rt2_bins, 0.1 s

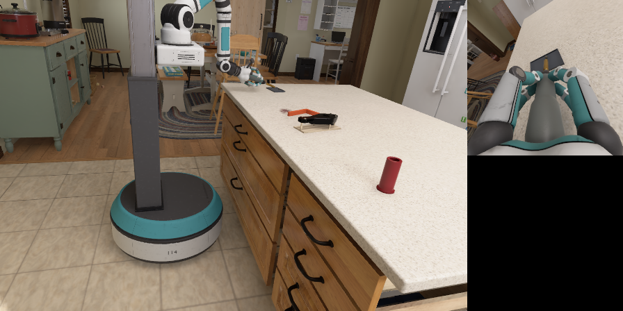R 570 303 826, 93 14 -35, -32 -19 -93, 24, tips 0 -20 146, 20 -6 146, 12 17 145, -11 16 146, -18 -5 145. Base. Camera -66 -1501 1184, 25 88 -41, 97 -24 6

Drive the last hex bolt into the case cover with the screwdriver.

0 130 127 127 126 129 132 240 128 128 127 128 128 128 128 128 128 128 128 128 127 128 128 128 128 128
